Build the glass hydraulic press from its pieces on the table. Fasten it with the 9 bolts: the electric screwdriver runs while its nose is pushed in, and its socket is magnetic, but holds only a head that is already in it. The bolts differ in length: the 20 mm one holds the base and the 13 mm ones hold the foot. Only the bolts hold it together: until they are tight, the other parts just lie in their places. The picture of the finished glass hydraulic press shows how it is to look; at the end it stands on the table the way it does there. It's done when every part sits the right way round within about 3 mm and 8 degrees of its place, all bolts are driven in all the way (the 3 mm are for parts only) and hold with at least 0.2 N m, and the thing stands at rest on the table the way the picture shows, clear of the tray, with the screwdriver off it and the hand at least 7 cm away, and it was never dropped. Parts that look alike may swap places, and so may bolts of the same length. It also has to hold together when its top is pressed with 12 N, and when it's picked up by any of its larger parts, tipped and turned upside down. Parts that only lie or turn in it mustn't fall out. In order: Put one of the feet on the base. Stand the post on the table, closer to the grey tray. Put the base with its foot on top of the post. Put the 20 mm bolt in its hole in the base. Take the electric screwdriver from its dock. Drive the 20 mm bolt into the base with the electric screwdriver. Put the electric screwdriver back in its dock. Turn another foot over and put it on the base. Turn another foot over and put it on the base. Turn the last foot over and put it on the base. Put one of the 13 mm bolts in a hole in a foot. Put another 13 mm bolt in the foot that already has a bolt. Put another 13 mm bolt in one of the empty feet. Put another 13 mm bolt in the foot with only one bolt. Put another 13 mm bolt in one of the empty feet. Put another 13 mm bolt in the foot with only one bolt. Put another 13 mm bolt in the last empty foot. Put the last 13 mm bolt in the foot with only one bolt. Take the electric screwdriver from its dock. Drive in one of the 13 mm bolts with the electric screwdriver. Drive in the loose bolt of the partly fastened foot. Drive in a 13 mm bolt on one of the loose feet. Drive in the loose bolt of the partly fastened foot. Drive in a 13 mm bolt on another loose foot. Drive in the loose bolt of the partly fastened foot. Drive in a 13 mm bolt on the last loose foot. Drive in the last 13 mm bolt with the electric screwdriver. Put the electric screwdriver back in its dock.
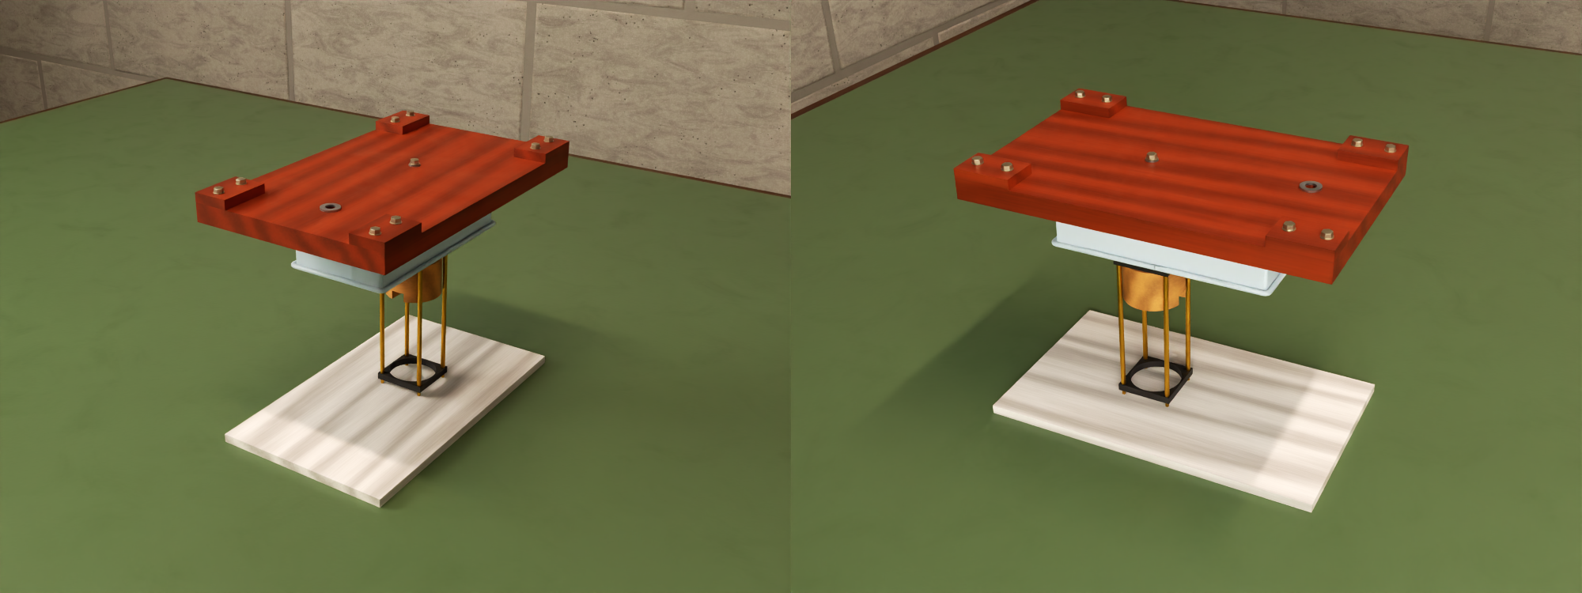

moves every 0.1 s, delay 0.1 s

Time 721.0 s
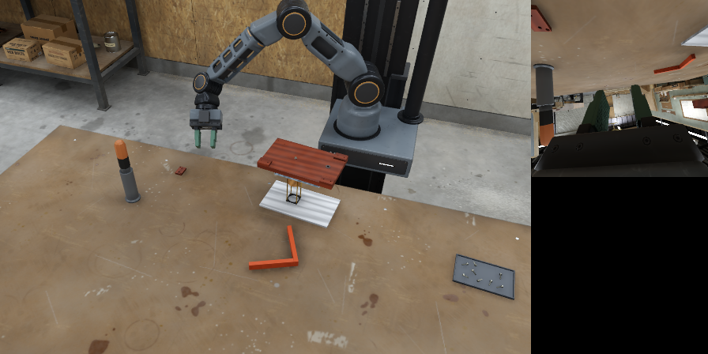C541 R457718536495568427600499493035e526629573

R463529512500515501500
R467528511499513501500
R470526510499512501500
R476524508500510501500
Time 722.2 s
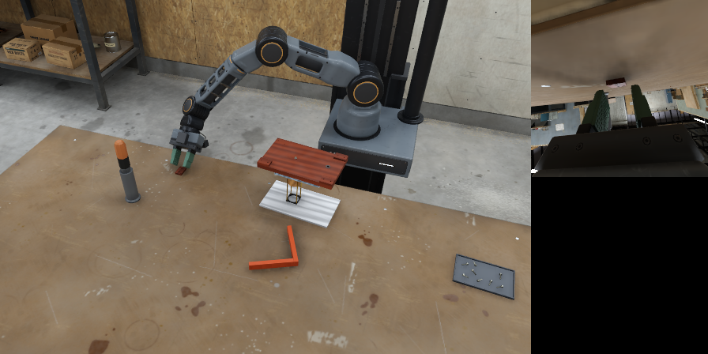C541 R435742543474567430594500465035e511652576

hold
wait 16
R500502500
R500504500
R500506500
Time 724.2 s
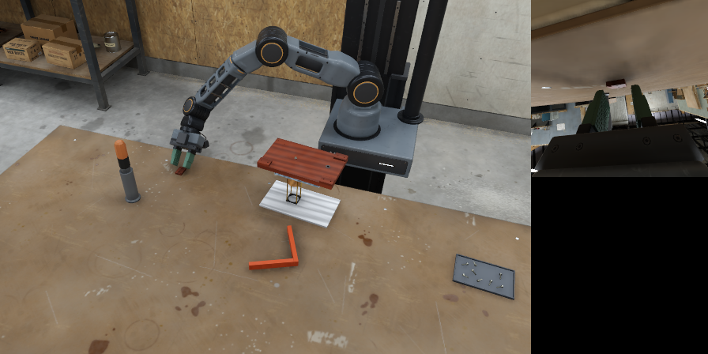C541 R435743543474567430593500464035e511652576

R500505500
hold
hold
R500500500500500500465
hold
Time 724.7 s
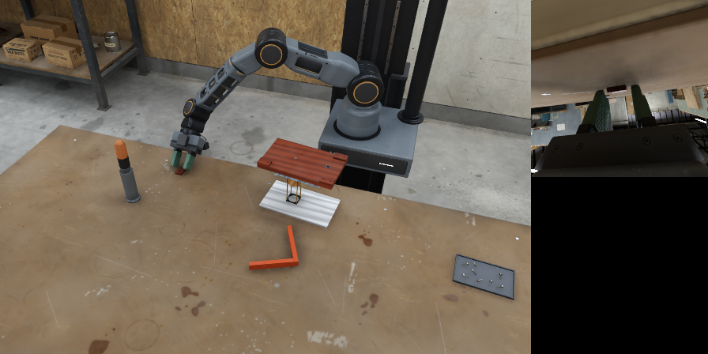C541 R435744543474567430593500464035e511653576

hold
hold
hold
hold
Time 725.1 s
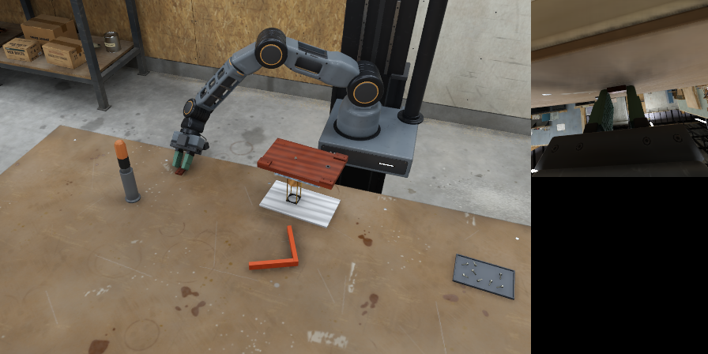C541 R435744543474567430593500464023e511653576

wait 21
R500499500
R500497500
R501495500
R501492500
R500490500501499499500
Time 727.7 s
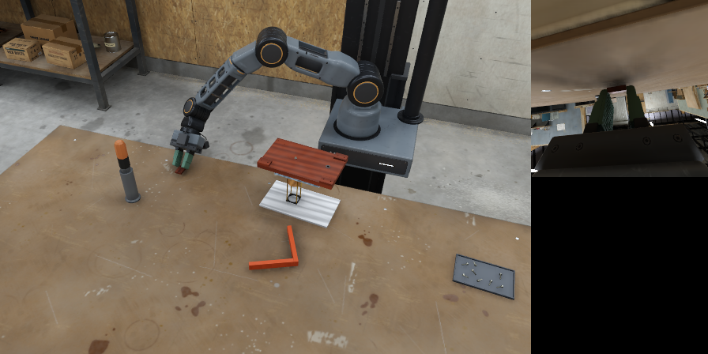C541 R436743543474567430593500464023e511652576

R500490499504498499500
R500492497507497498500
R500493496510496498500
R500493495512495498500
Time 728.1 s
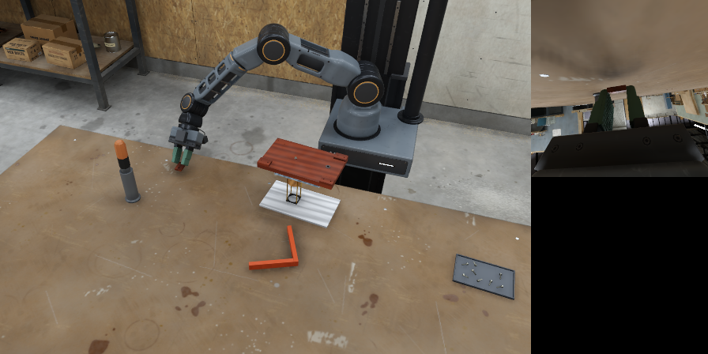C541 R436739543477572434594500467023e512649575

R501493495514495498500
R502495495515494497500
R503495494515494497500
R504496494516494498500
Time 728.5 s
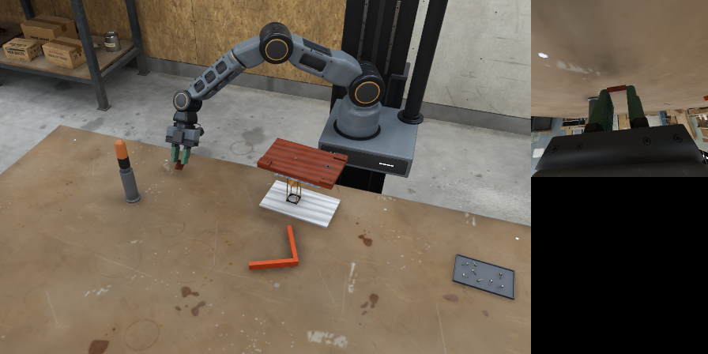C541 R436736541485585449597502476023e514647570

R504496494517493498500
R504497493517493498500
R504498493517494498500
R505498494518494499500
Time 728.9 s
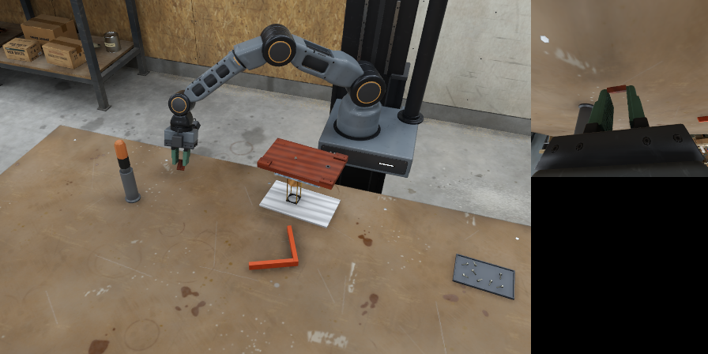C541 R438735538492595470599504486023e515646564

R505499494518493499500
R506499493518493499500
R506500492518494499500
R507500492518495499500
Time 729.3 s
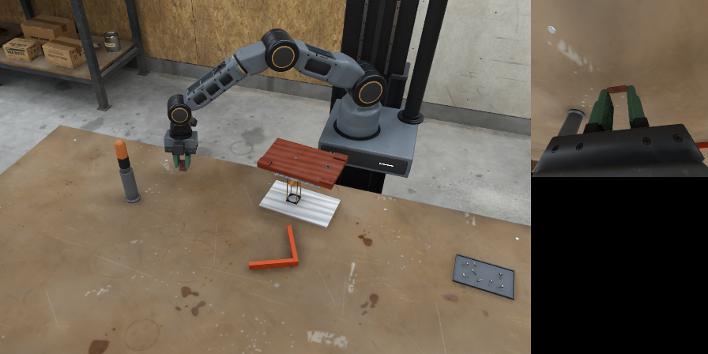C541 R440734535495600495600505497023e516646557

R507501493518495499500
R507501493519494500500
R507502493519494500500
R508503493518495500500
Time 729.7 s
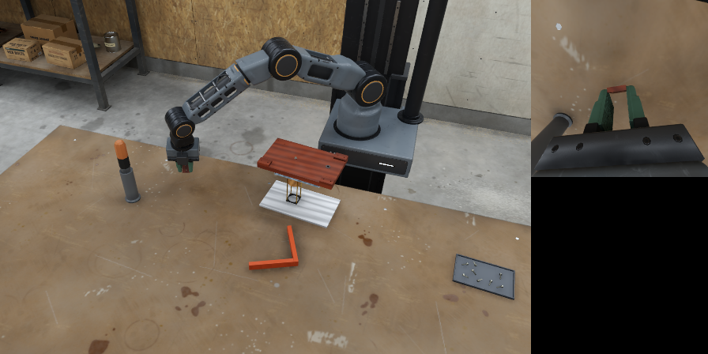C541 R443735532495597522600504506023e517649549

R507503493517495501500
R507503493517495501500
R507504493517496501500
R506505494516497501500
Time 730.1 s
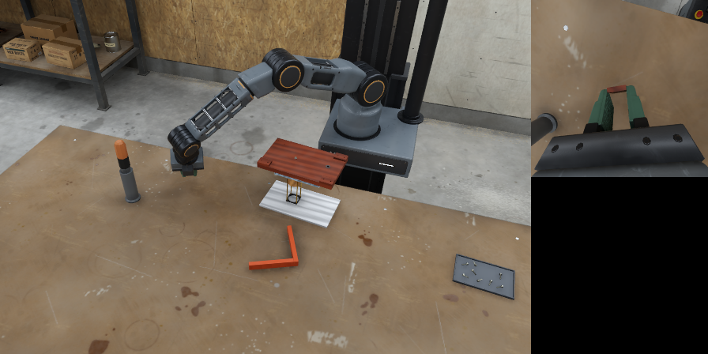C541 R446736529491589545599502514023e518653541

R506506494514497501500
R505507495512497501500
R505507496510497501500
R503507497507498501500
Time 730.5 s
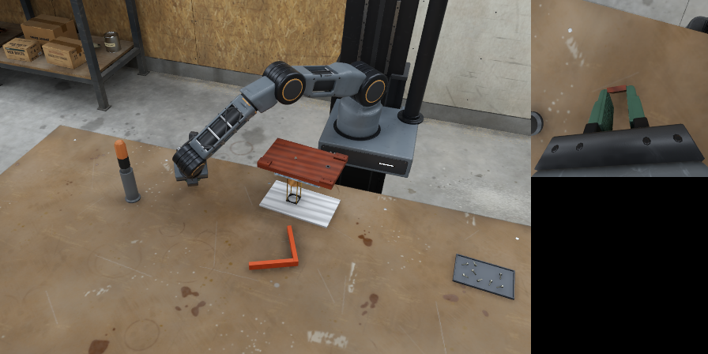C541 R448739527488578562598501519023e519660535

R501508499
R500507500
hold
hold
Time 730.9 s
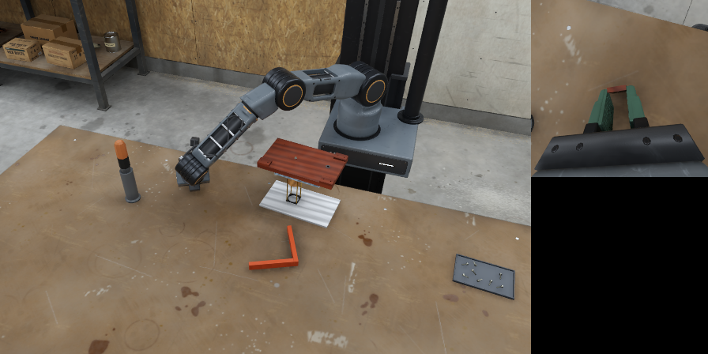C541 R449742526487575565598500520023e519664533

hold
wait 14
R500502500
R500504500
R500504500
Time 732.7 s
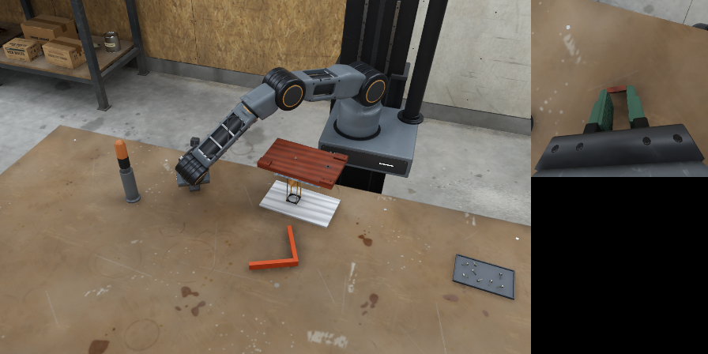C541 R449742526487575565598500520023e519664533

R500503500
R500502500
hold
hold
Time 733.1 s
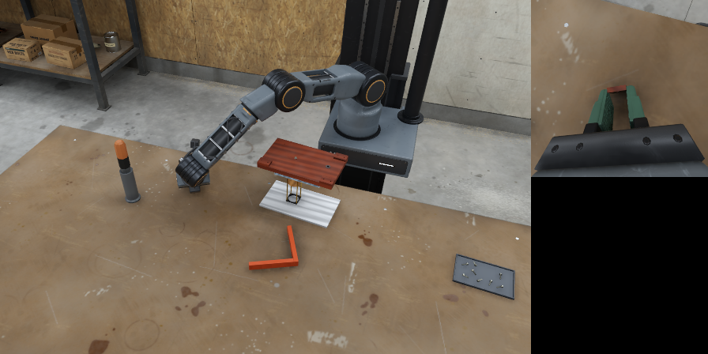C541 R449743526487575565598500520023e519665533

hold
hold
R500500500500500500514
R500500500500500500513
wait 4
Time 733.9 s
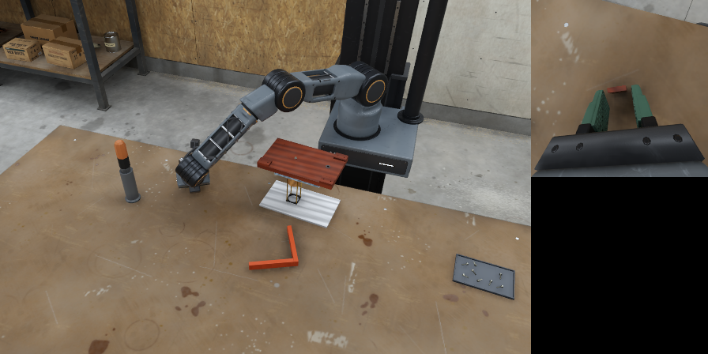C541 R449743526487575565598500520036e519665533

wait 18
R500500501496500499500
R500500501492500498500
R500499502487500498500
R500498502484501497500
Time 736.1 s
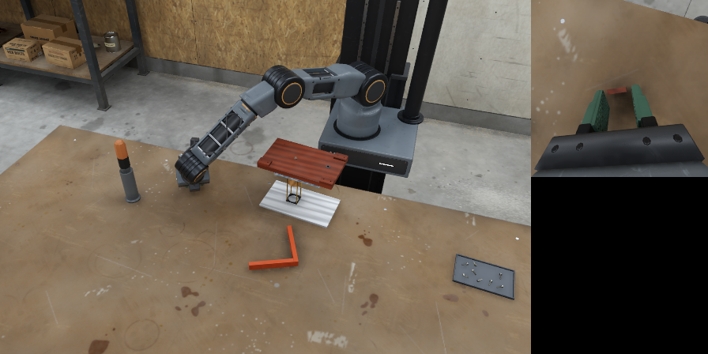C541 R449743527488580559598500520036e519663534

R499498502482501497500
R499499502482500496500
R500500503482500496500
R500499503481500496500
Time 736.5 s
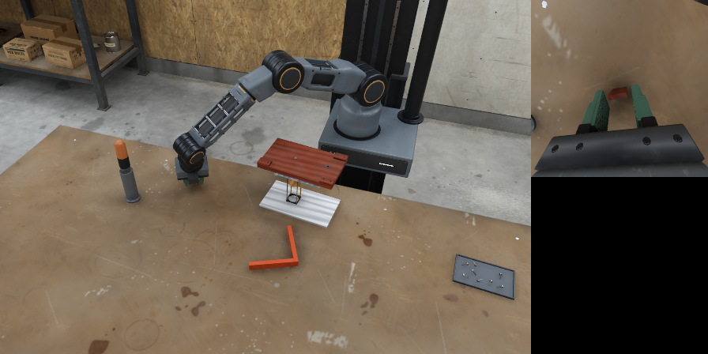C541 R449743528493593536598500519036e518654540

R499499502481500496500
R499499502482501497500
R500500503482501497500
R500499503482500496500
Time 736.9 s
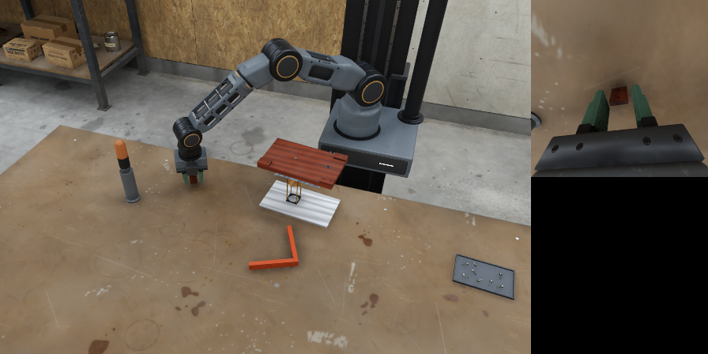C541 R448743529497599510598501518036e517649548

R500500503481500496500
R499500502481500497500
R499500502482501497500
R500500502482501496500
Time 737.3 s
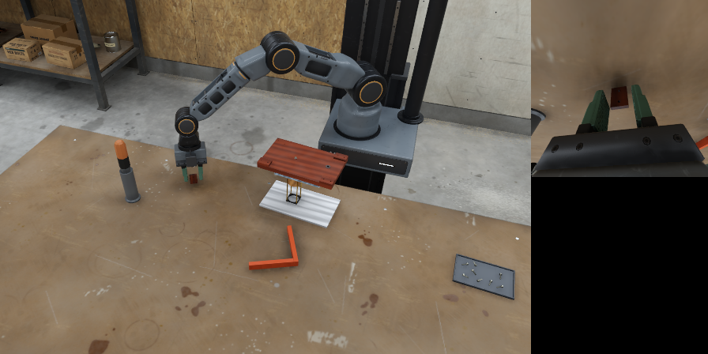C541 R448743530502598482598501518036e516647555

R500501502482500496500
R500501502482500497500
R500501502482500496500
R500501503481500496500
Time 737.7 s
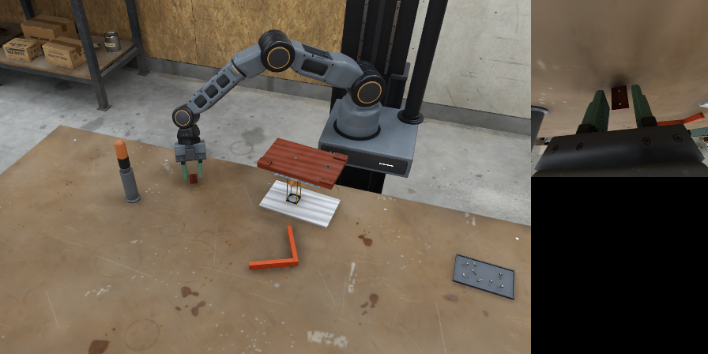C541 R448743530507590458598501517036e514649561

R499501503481500497500
R499501503482501497500
R499501502485501497500
R500501501488500498500
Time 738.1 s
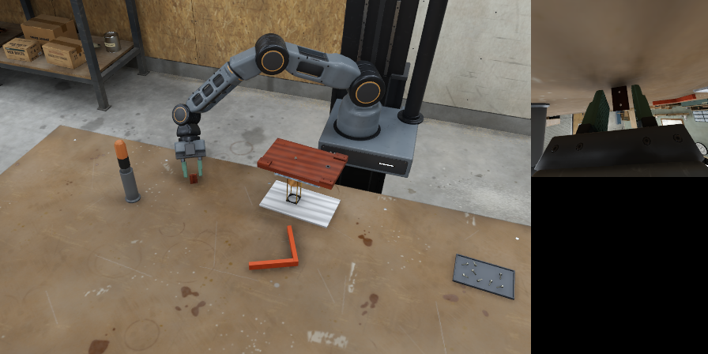C541 R448743532511575435599500517036e511654568

R500500500493500499500
hold
hold
hold
hold
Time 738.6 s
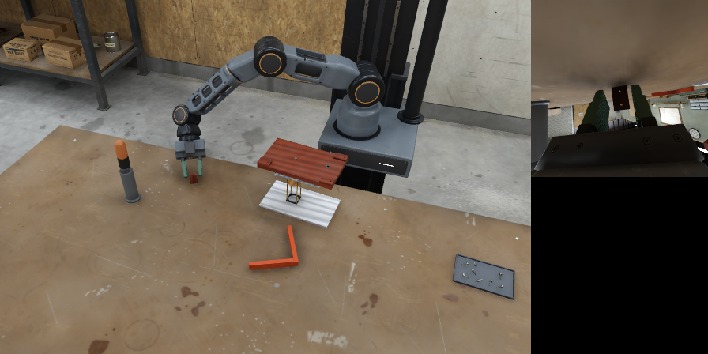C541 R448743532512570429599500517036e509657570

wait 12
R500500500500500500464
R500500501500498499500
R500500501500497499500
hold
R500500500500499500500
